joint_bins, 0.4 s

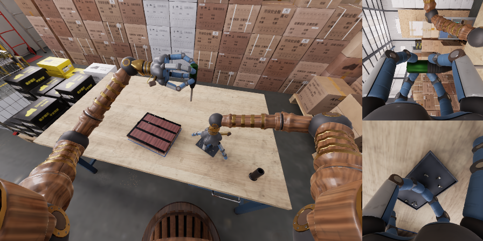R joints 48 77 -118 111 66 -70 -68, 565 -190 8, 0 0 -100, -75 66 0, 0, tips 0 -8 162, 135 0 167, 0 8 162, -135 0 167. L joints 41 56 -61 103 128 -61 -8, 634 -48 527, -18 -98 -1, -70 14 -70, 41, tips 0 32 177, 31 1 177, -1 -29 177, -29 -1 177. Torso joints 353. Base. Head 0 50. Camera 115 0 833, 64 0 -77, 0 -100 0

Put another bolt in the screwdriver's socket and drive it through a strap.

129 130 131 131 130 126 129 0 128 128 128 128 128 128 128 128 128 128 128 128 128 128 128 128 128 128 128 34 128 128 128 128 128 128 128 128 128 128 128 128 128 128 128 128 128 128
